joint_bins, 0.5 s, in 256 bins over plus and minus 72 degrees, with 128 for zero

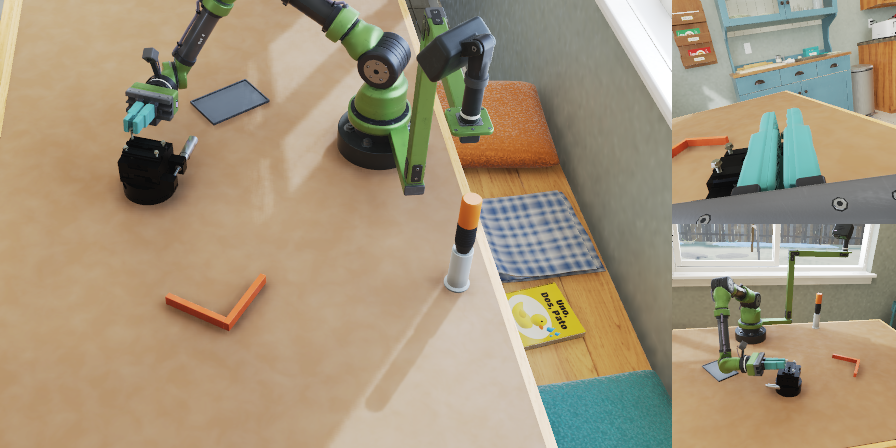R joints 31 58 16 96 55 103 -6, 500 59 136, 37 91 15, 93 -38 1, 8. Camera 364 1585 1354, -13 -70 -70, -99 14 4

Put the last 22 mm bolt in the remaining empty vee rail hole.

128 129 128 128 128 128 128 1
